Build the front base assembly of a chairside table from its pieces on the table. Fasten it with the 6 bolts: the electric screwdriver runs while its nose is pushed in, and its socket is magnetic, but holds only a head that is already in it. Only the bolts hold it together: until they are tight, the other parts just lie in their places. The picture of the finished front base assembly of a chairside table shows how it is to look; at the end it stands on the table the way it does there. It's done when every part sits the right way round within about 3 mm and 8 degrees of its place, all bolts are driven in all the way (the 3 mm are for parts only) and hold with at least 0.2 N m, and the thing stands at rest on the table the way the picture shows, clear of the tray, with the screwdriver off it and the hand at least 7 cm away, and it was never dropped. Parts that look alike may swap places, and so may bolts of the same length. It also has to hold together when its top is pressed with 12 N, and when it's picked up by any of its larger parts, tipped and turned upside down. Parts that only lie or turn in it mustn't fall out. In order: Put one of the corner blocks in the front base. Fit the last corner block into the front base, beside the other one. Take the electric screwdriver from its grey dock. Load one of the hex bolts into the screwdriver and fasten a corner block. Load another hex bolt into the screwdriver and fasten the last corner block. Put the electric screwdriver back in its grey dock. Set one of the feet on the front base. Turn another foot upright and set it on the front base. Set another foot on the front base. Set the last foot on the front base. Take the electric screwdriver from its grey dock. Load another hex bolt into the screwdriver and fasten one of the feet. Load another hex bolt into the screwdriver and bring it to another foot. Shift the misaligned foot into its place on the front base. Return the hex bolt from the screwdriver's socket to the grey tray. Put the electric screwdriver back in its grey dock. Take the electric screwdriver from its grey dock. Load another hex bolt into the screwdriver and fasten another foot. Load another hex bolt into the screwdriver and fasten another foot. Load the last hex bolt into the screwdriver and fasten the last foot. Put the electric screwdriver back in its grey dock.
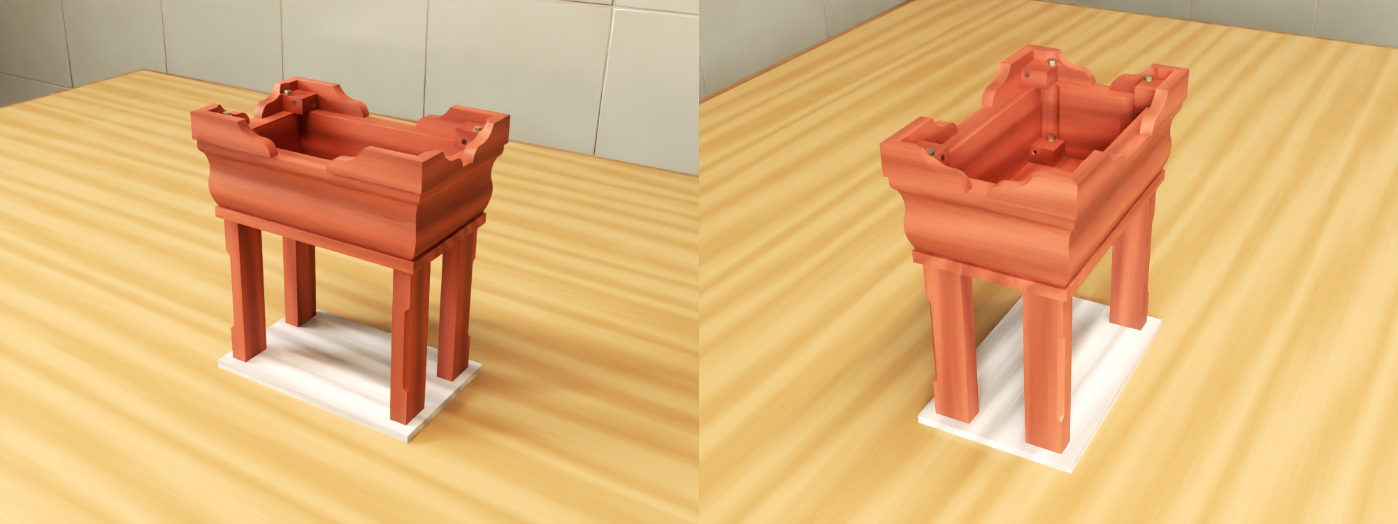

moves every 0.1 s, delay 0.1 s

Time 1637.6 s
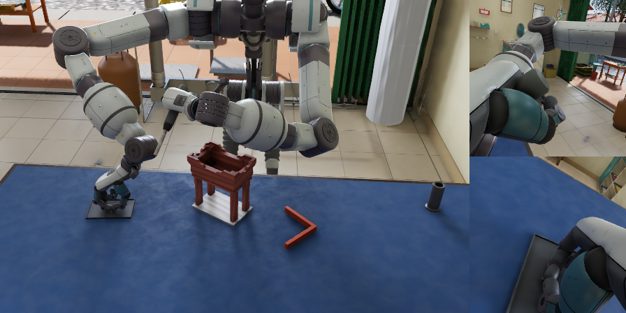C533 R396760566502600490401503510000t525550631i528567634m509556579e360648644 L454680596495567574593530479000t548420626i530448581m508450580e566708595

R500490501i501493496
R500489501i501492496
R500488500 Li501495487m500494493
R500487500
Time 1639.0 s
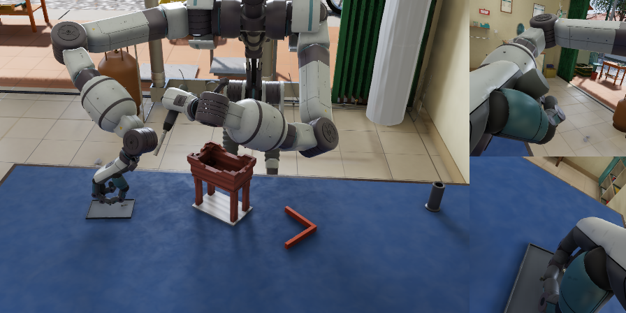C533 R396753566502600490401503510000t525550632i528566634m509556579e359645646 L454680596495567574593530479000t548420626i530448581m507450580e566708595

L500499500
hold
hold
hold
Lt496489491
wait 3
Ri501492495
Rt501507497 Li502495488
hold
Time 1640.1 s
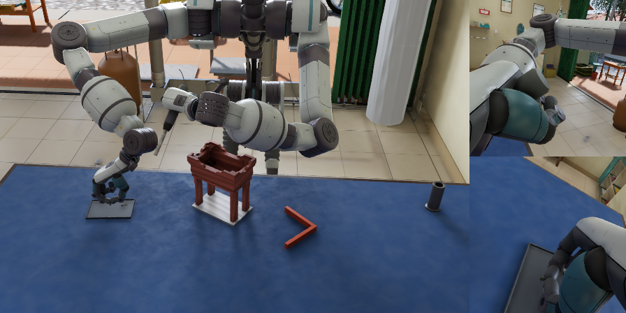C533 R396753566502600490401503510000t525550632i528566634m509556579e359645646 L454680596495567574593530479000t548420625i530448581m507450580e566708595

Lm500494493
hold
hold
Li501495488m500494493
Lt496488492
hold
hold
hold
Lt496488491
hold
hold
Li501495488
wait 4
Li500495488
hold
R501497499501499499500 Lt496488490
R503489497503497497500
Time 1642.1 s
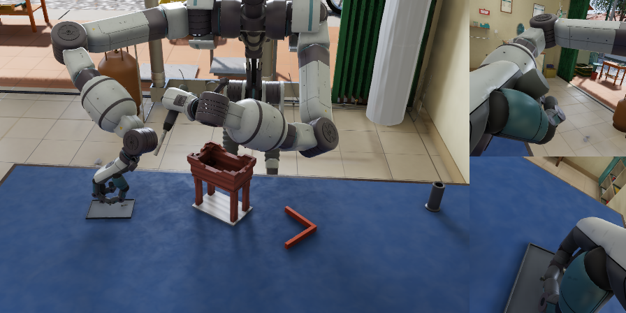C533 R396752566502600491401503510000t525550632i528566635m509556579e359645646 L454680596495567574593530479000t547420626i530448581m508450580e566708595

R505484496506495495500
R506484495507493494500 Li501495488
R507488495508492492500
R506489495508491492500
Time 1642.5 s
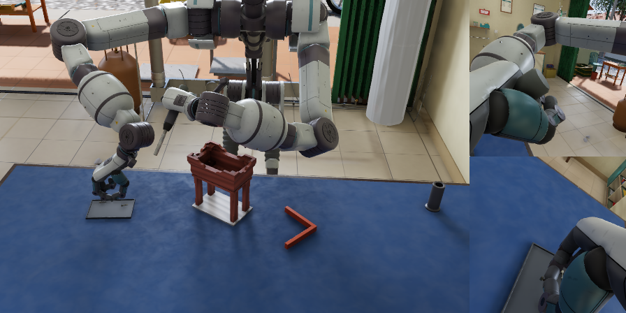C533 R399747564511599500401511501000t525550632i528566635m509556579e358642647 L454680596495567574593530479000t547420625i530448581m508450580e566708595

R506490495508491492500
R506491495508491492500i502492494 Lt497488491
R506492495507491491500
R506493495507491491500
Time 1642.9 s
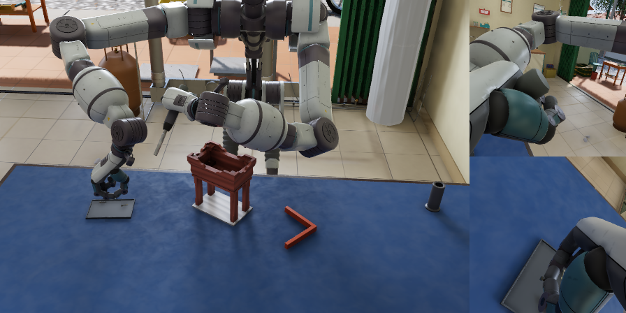C533 R402743562522597513403523490000t525550632i528566634m509556579e358641647 L454680596495567574593530479000t548420625i530448581m508450580e566708595

R505493495507491492500e501494498 Li501495488
R505493494506491491500 Le503496498
R504493494506490491500
R504494495506490491500
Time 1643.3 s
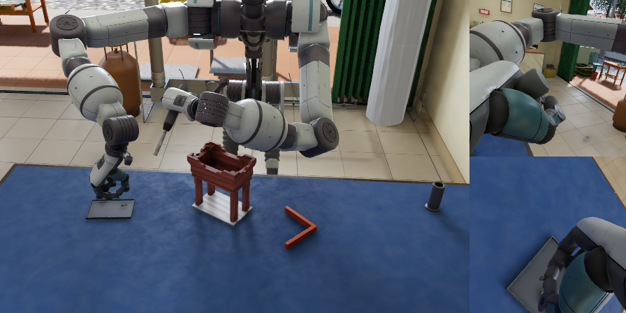C533 R404740561531592525409536480000t525550632i528566634m509556579e359639646 L454679596495567574593530479000t548420626i530448581m508450580e567707595

R505495495506490491500
R506494495505490490500
R506493496505490490500 Lt496489492
R505493496504489490500
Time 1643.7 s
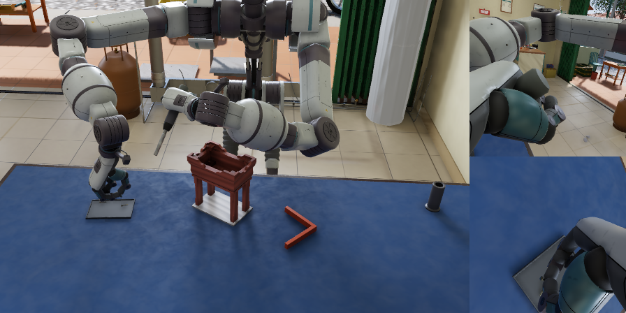C533 R407737559538585537418549471000t525550632i528566634m509556579e359639645 L454680596495567574593530479000t548420626i530448581m508450580e567707595

R505494495504489489500
R505495495504489489500
R505495495504488489500
R505494495503488488500
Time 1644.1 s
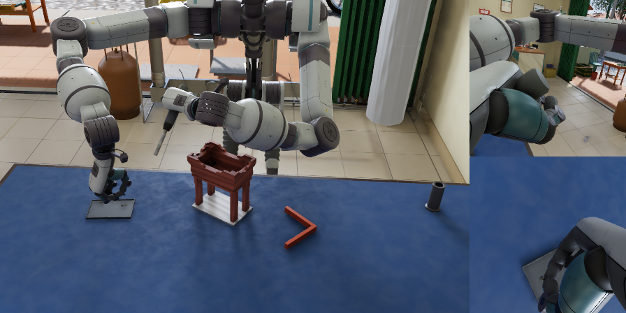C533 R409734558543576548432563462000t525550632i528566634m509556579e360640643 L454680596495567574593530479000t548420626i530448581m508450580e567707595

R505494495503488487500
R506493495503488487500e504502494
R506494495502487487500 Li502495488
R507494495501487486500
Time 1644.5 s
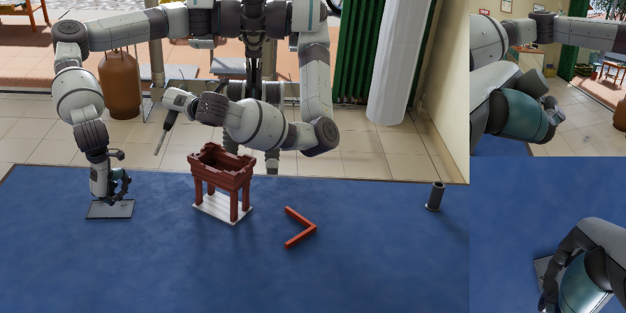C533 R412731556546566559452575454000t525550632i528566634m509556579e362642641 L454680596495567574593530479000t548420626i530448581m508450580e567707595

R507494496501487486500
R507494496501487486500 Li501495488
R506494495500488486500t500506498i501491494
R506494495499488486500
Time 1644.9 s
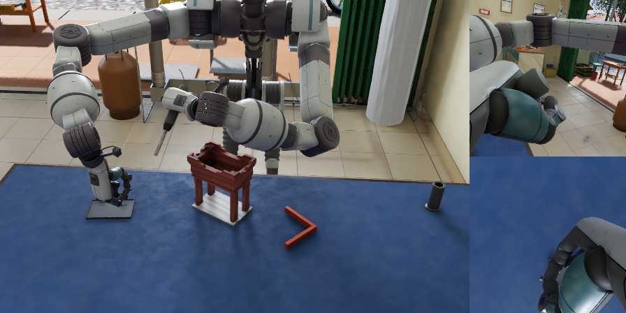C533 R414729555546557568477582447000t525550632i528566634m509556579e364645638 L454680596495567574593530479000t548420626i530448581m508450581e567707595

R507493495499488485500
R507494496499488485500e506507492
R507494496498488485500
R506493496497488485500
